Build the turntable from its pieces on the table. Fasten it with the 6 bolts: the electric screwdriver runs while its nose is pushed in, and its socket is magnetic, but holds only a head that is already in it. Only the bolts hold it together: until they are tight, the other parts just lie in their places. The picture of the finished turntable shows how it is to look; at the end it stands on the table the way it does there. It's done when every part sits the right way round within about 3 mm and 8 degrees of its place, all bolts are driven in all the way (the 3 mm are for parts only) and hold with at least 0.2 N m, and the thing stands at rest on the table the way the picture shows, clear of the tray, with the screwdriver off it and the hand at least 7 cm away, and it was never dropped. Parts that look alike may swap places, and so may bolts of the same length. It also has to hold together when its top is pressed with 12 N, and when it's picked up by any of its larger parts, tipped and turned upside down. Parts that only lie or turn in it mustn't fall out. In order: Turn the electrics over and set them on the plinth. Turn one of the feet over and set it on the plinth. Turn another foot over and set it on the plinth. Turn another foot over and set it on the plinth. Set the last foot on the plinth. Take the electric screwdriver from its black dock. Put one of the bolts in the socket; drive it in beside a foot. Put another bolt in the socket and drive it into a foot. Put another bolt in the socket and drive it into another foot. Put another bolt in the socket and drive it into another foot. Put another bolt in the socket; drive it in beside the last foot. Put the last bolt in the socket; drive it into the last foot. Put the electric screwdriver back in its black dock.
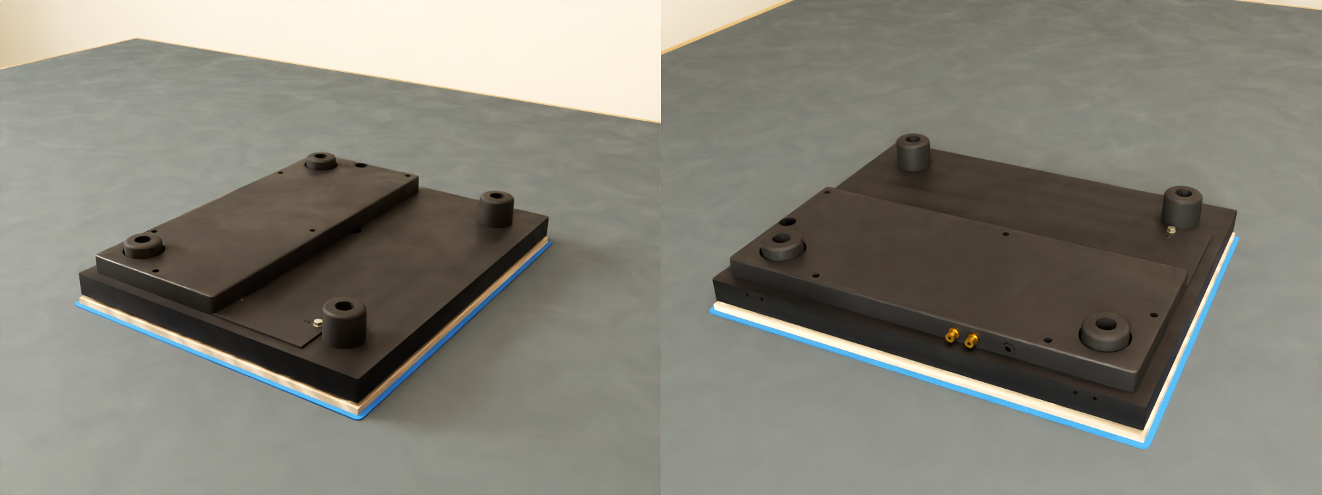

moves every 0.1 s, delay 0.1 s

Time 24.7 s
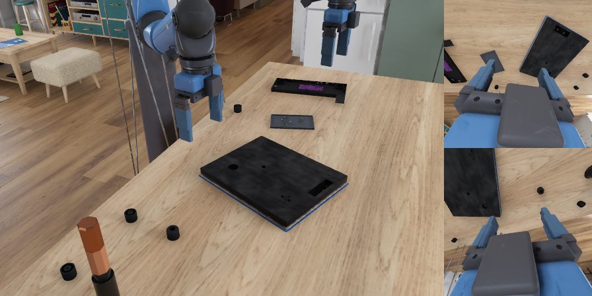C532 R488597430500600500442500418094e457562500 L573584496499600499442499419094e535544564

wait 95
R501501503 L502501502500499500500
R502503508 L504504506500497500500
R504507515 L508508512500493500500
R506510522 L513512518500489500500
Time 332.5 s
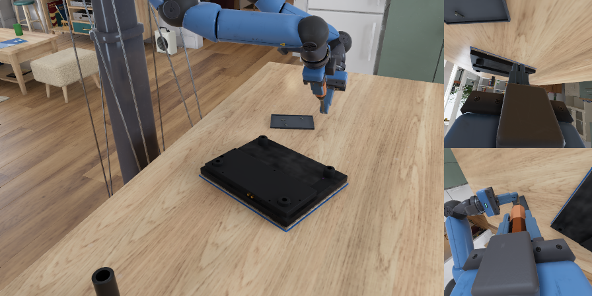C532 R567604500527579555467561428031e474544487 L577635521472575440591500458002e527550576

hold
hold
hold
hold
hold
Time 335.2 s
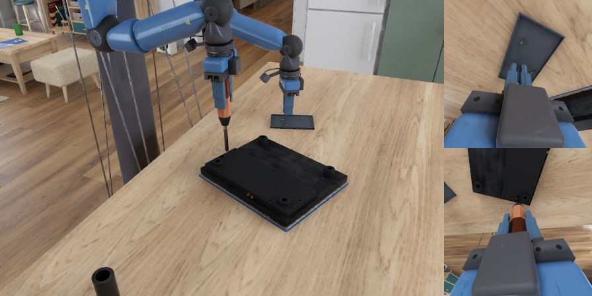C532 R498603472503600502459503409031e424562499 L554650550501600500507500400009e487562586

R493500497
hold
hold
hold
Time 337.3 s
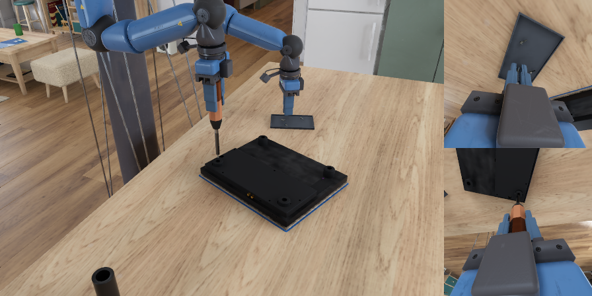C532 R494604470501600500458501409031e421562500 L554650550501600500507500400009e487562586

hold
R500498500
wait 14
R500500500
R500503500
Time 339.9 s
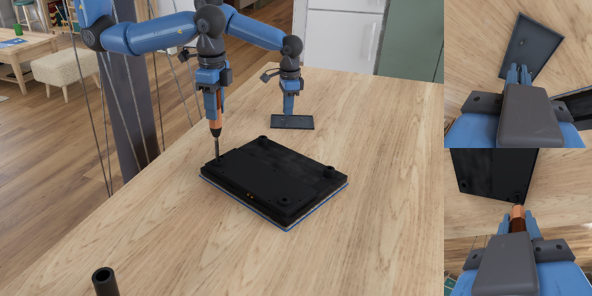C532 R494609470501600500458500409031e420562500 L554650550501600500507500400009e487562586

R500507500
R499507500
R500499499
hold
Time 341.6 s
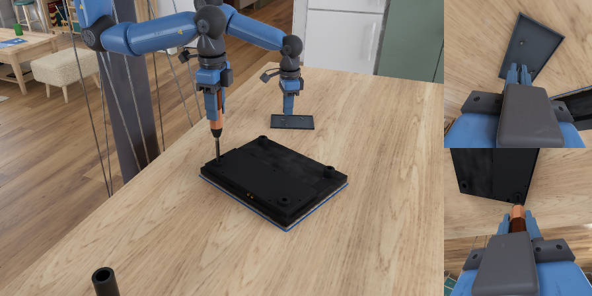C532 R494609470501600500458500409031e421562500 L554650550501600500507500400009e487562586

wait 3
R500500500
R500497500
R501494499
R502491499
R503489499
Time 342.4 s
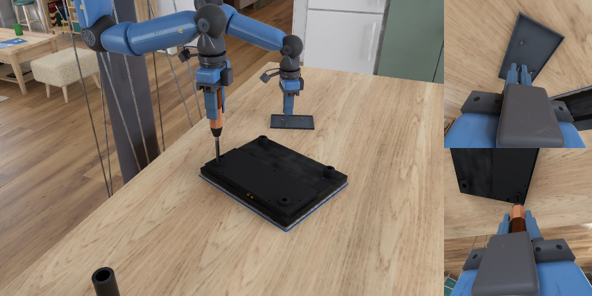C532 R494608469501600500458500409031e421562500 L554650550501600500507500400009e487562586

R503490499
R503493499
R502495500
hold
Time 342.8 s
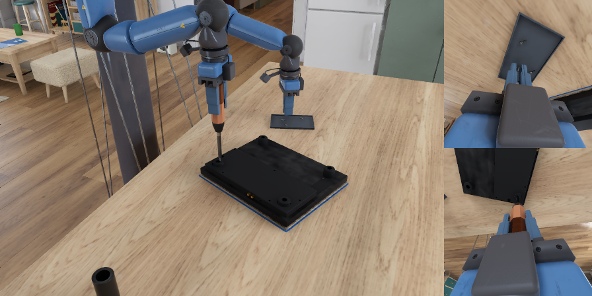C532 R496605469501600500458500409031e423562499 L554650550501600500507500400009e487562586

hold
hold
hold
hold
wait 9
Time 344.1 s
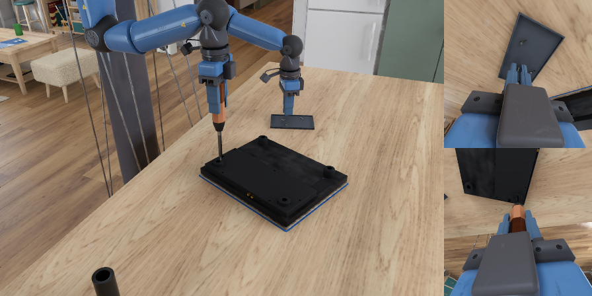C532 R496604469501600500458500409031e423562499 L554650550501600500507500400009e487562586

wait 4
R497499502
R494499503
R495498503
hold
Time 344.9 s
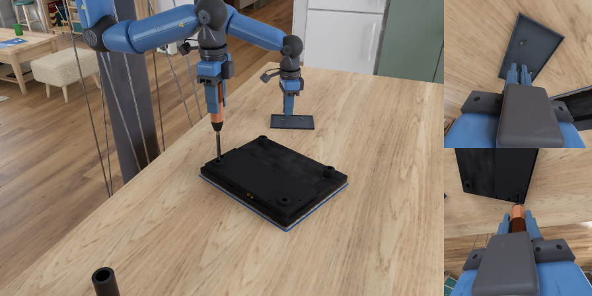C532 R495604470501600500458500409031e422562500 L554650550501600500507500400009e487562586

hold
hold
hold
hold
hold
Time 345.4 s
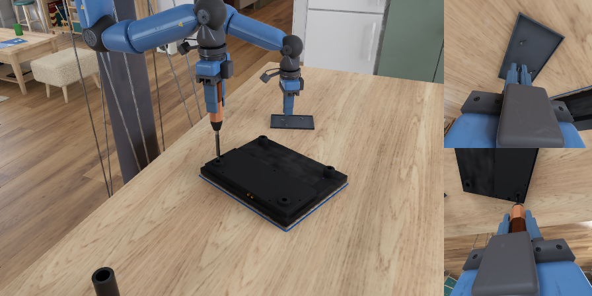C532 R494604470501600500458500409031e421562500 L554650550501600500507500400009e487562586

hold
hold
hold
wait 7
R499500500
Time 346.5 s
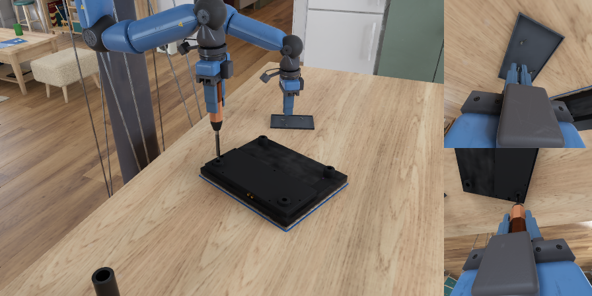C532 R494604470501600500458500409031e421562500 L554650550501600500507500400009e487562586

R499503500
R499505500
R499505500
R500505500
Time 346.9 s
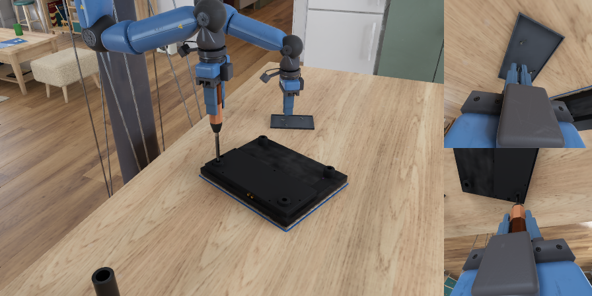C532 R494606470501600500458500409031e421562500 L554650550501600500507500400009e487562586

R500505501
R499505501
R499505500
R499505500
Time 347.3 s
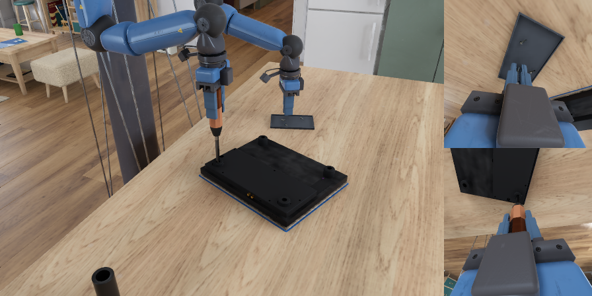C532 R494609470501600500458500409031e420562500 L554650550501600500507500400009e487562586

R499505501
R499506501
R499506500
R499505500
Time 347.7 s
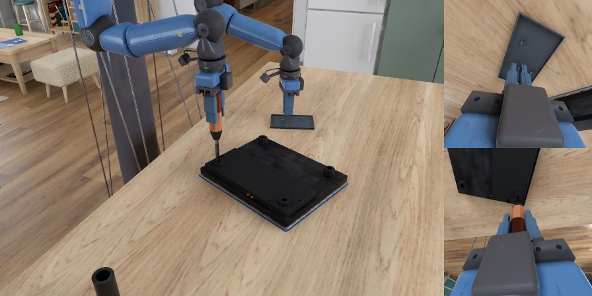C532 R494612470501600500458500409031e420562501 L554650550501600500507500400009e487562586

R499505500
R499507500
R499508500
R499508500
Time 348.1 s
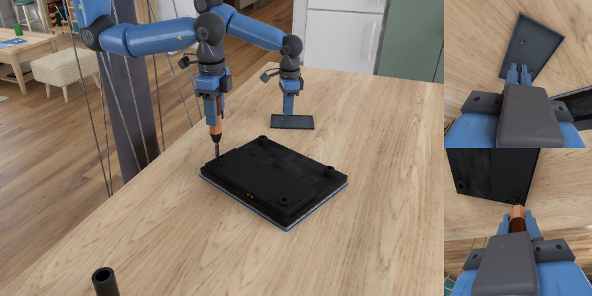C532 R494614470501600500458500409031e420562501 L554650550501600500507500400009e487562586

R500499499
hold
hold
R500502500
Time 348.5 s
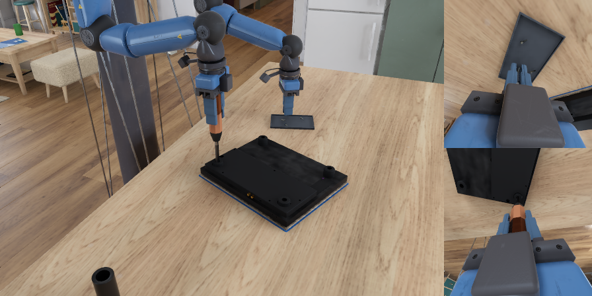C532 R494613470501600500458500409031e420562501 L554650550501600500507500400009e487562586

hold
hold
hold
hold
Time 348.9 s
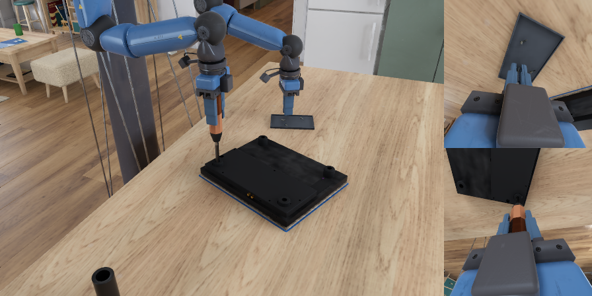C532 R494613470501600500458500409031e420562501 L554650550501600500507500400009e487562586

hold
hold
hold
hold
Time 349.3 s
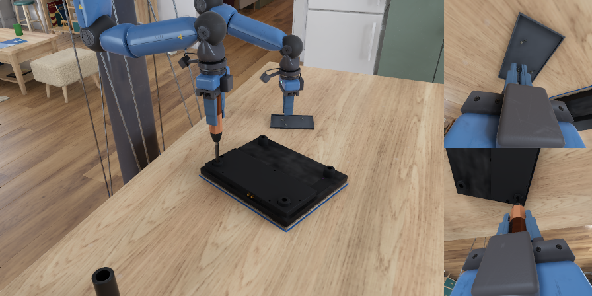C532 R494613470501600500458500409031e420562501 L554650550501600500507500400009e487562586

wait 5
R500503500
R500504500
hold
R500504500
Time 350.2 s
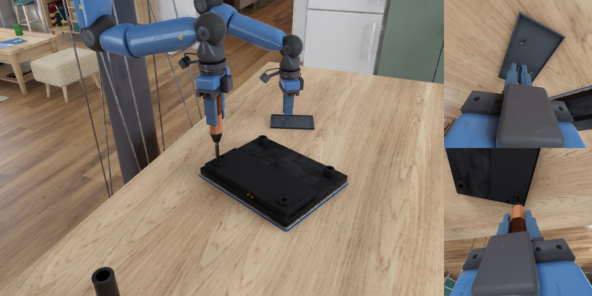C532 R494613470501600500458500409031e420562501 L554650550501600500507500400009e487562586

hold
hold
R499504500
hold
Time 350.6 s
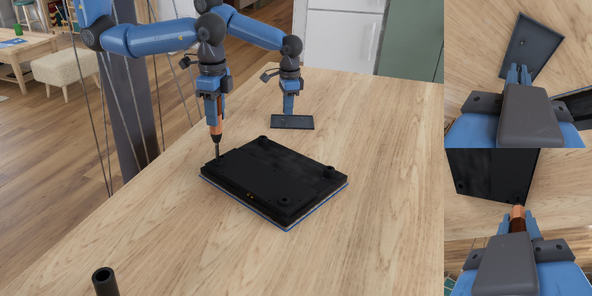C532 R494614470501600500458500409031e420562501 L554650550501600500507500400009e487562586

R500504500
hold
R500504499
hold
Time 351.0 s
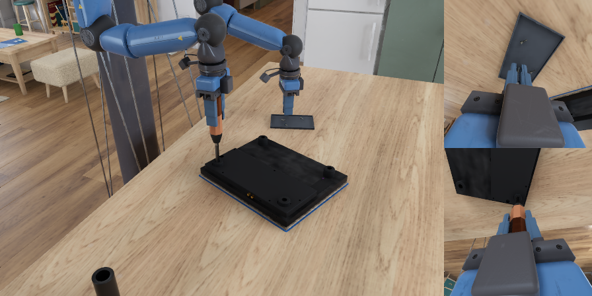C532 R494614470501600500458500409031e420562501 L554650550501600500507500400009e487562586

R500505500
hold
hold
hold
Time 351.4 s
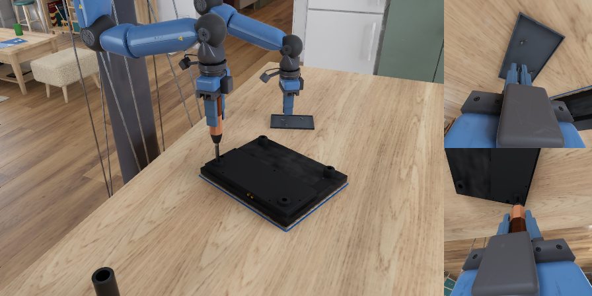C532 R494614470501600500458500409031e420562501 L554650550501600500507500400009e487562586

hold
hold
hold
hold
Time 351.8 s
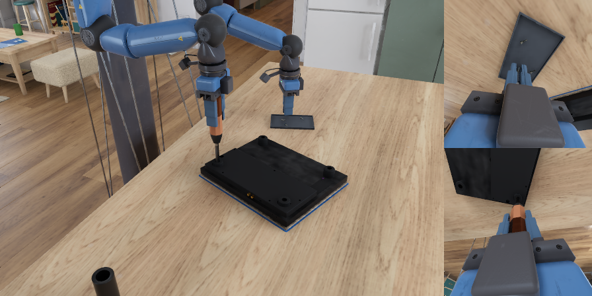C532 R494614470501600500458500409031e420562501 L554650550501600500507500400009e487562586

hold
hold
hold
hold
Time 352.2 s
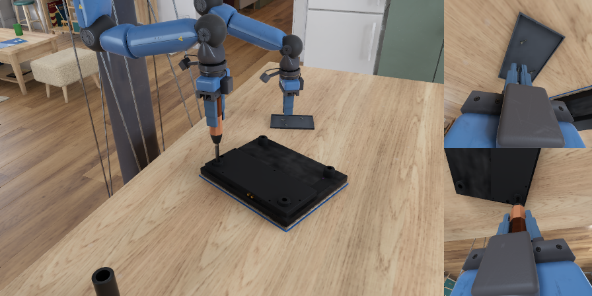C532 R494614470501600500458500409031e420562501 L554650550501600500507500400009e487562586

hold
R499504500
hold
R500505500
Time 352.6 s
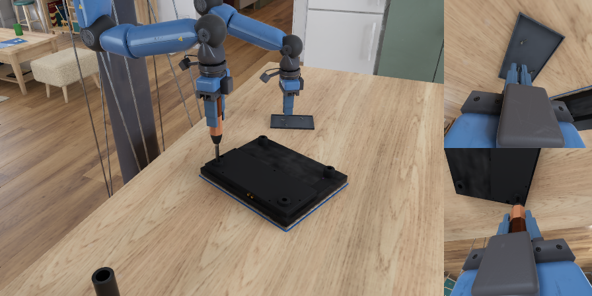C532 R494614470501600500458500409031e420562501 L554650550501600500507500400009e487562586

hold
hold
hold
hold
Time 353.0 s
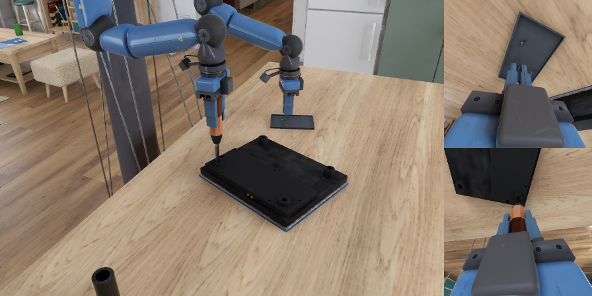C532 R494615470501600500458500409031e420562501 L554650550501600500507500400009e487562586

hold
hold
hold
hold
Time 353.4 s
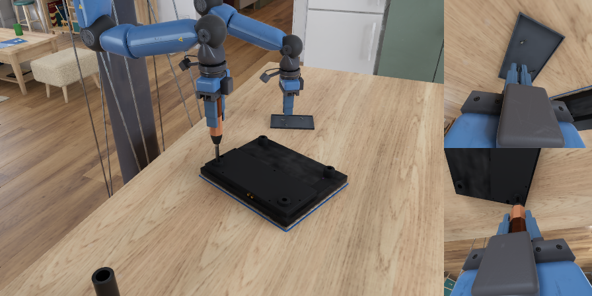C532 R494615470501600500458500409031e420562501 L554650550501600500507500400009e487562586

hold
R499505499
hold
hold
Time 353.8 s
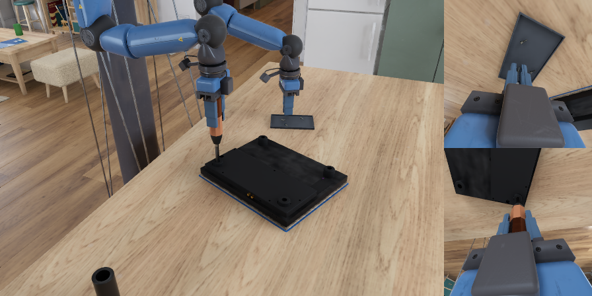C532 R494615470501600500458500409031e420562501 L554650550501600500507500400009e487562586

hold
hold
hold
hold
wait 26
